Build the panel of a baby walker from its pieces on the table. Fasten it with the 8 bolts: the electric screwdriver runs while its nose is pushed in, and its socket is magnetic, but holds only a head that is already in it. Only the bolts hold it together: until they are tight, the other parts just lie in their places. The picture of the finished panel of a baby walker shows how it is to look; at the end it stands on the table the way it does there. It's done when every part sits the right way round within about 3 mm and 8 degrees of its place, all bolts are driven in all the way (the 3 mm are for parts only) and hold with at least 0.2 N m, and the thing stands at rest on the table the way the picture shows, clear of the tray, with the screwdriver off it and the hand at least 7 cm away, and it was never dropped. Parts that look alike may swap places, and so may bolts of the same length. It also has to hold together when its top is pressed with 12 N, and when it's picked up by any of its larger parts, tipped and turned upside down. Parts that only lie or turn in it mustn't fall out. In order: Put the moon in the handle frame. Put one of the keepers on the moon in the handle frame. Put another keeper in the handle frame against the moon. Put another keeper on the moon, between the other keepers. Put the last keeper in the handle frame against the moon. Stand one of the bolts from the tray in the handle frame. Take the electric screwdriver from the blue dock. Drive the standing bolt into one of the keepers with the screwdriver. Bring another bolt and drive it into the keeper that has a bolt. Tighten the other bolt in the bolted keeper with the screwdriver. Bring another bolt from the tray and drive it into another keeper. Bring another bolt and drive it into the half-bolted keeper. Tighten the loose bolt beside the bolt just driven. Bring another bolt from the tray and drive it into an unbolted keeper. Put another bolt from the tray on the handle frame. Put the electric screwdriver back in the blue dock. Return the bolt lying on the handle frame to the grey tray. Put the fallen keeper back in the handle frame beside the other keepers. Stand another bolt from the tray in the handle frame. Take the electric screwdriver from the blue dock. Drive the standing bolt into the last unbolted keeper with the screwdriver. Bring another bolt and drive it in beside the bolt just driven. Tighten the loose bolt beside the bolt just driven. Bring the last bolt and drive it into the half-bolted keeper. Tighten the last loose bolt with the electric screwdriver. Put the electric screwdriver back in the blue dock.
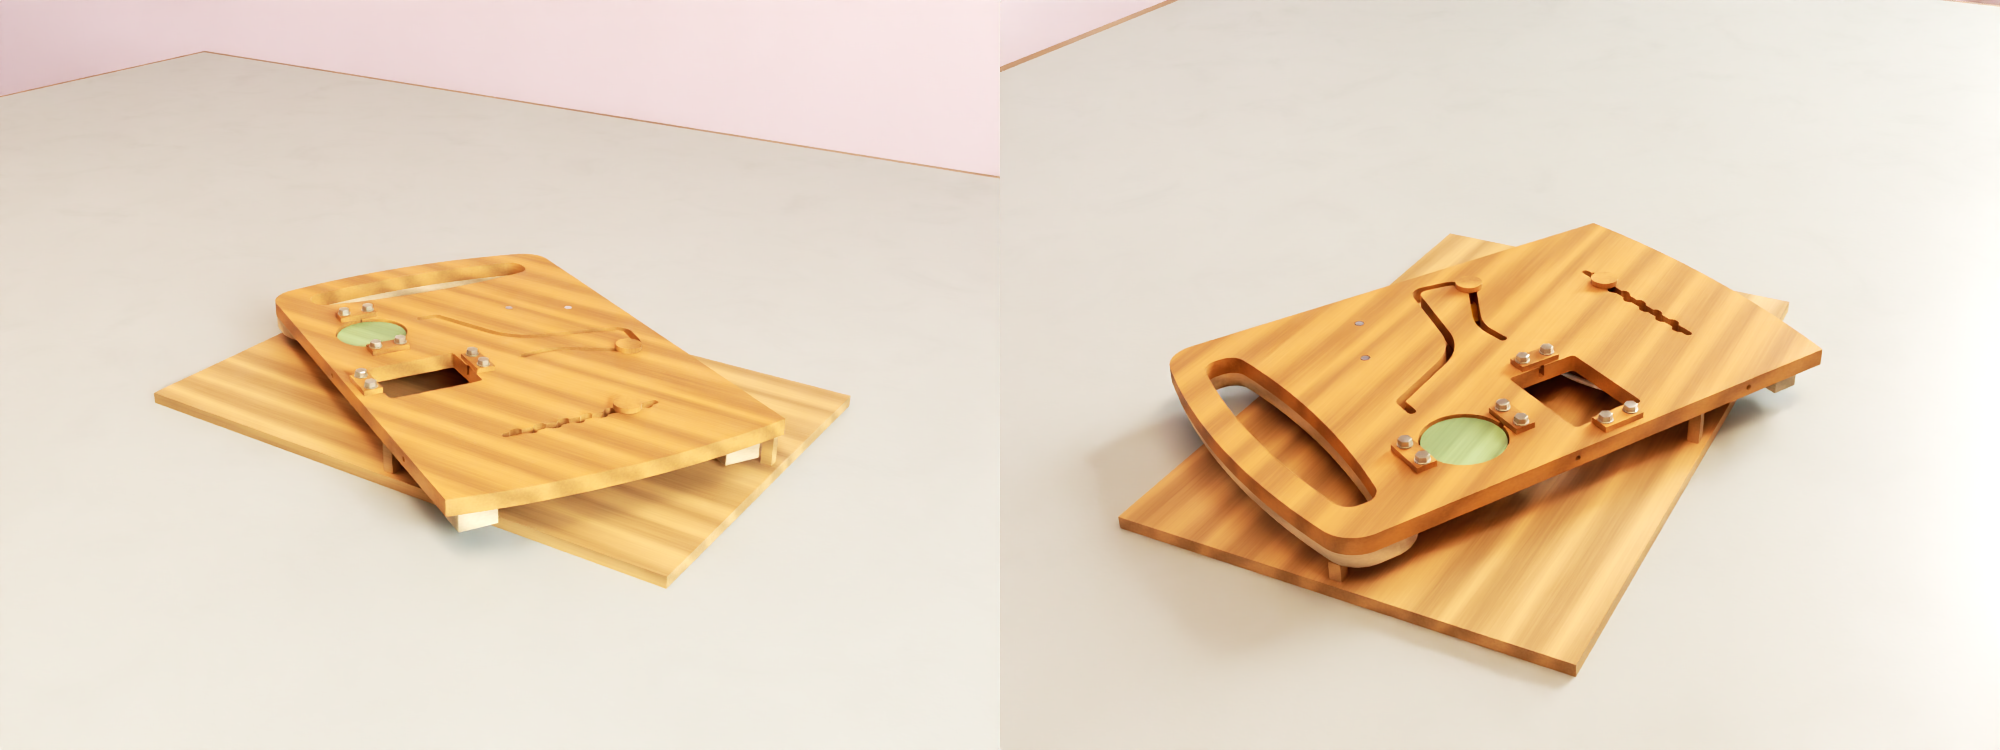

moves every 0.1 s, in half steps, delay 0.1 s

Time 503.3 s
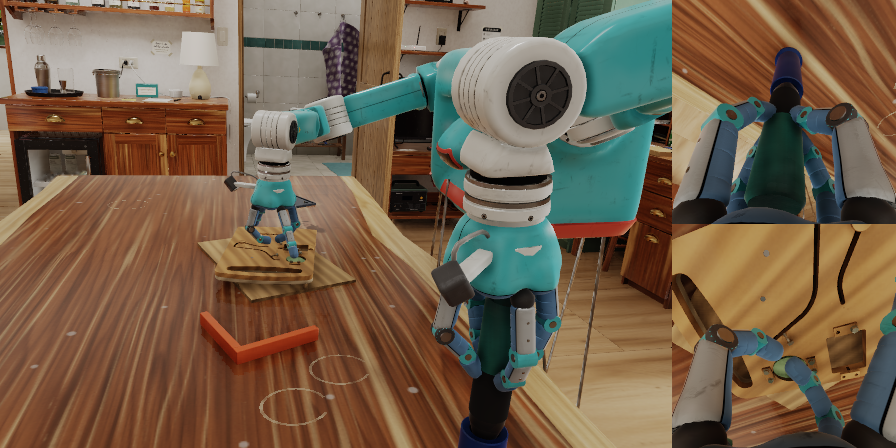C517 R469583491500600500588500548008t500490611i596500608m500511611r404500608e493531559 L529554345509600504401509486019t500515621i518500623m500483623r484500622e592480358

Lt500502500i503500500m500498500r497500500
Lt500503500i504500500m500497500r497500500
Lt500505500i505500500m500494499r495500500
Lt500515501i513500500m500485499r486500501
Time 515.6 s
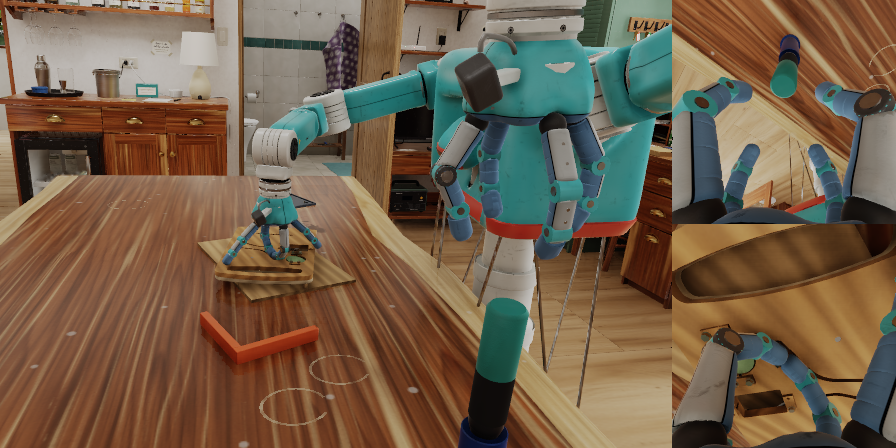C517 R470591491500600500446500584000t500495610i596500608m500506610r404500608e492528559 L529524345509600504401509486069t500542623i542500623m500459623r459500623e595478359

R501500502t500502499i498500502m500497498r503500502
Rt500502498i495500504m500495497r505500504
Ri495500504r505500504
R501500502i495500504r505500504
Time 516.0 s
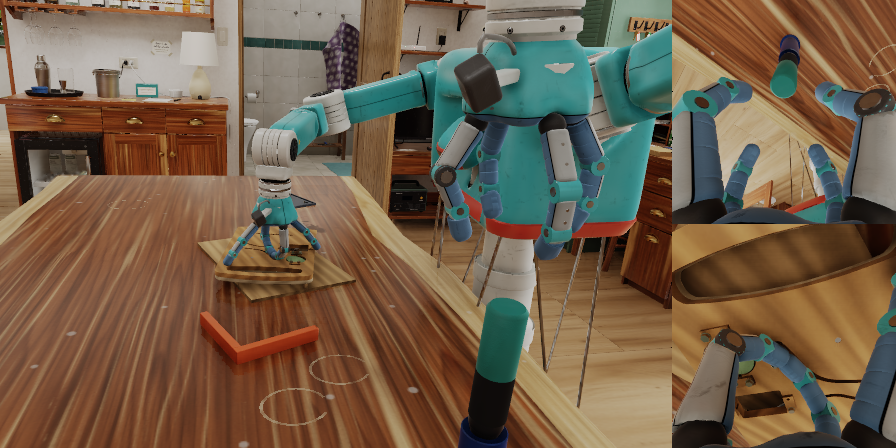C517 R469591491500600500446500584000t500497609i594500610m500503609r407500611e492528559 L529524345509600504401509486069t500542623i542500623m500459623r459500623e595478359

Ri495500504r505500504
Rt500502499i495500504r505500504
R500498500i494500504r506500504
Ri494500504r506500504
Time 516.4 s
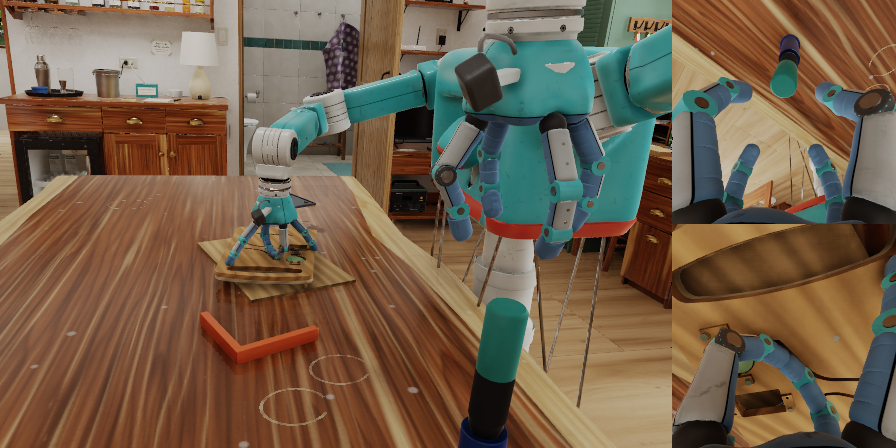C517 R469591491500600500446500584000t500496610i589500614m500503609r411500614e492527559 L529524345509600504401509486069t500542623i542500623m500459623r459500623e595478359

Ri494500504m500497498r506500504 L500498500
Ri494500504r505500503
Rt500502499i494500503r505500503
R503506501r505500503
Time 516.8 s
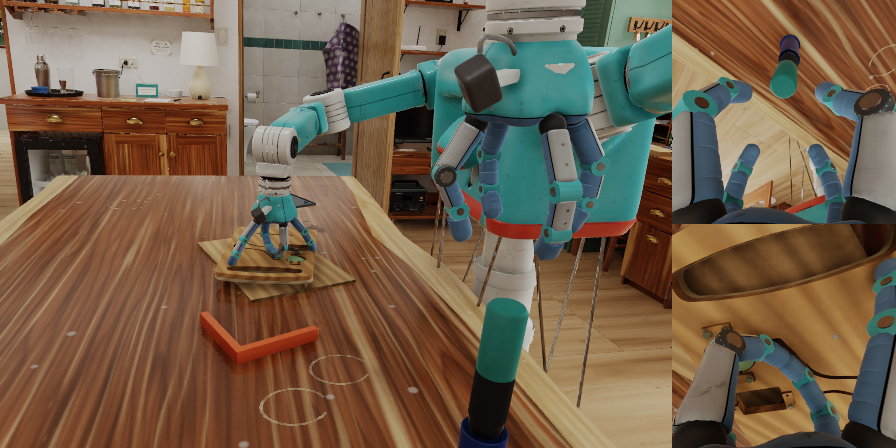C517 R469590491500600500446500584000t500496610i585500617m500503609r415500617e491527559 L529524345509600504401509486069t500542623i542500623m500459623r459500623e595478359

R500500500500500500500i496500502r504500503
Rt500502499r505500503 L500498500
Ri497500502r504500502
Rr503500501
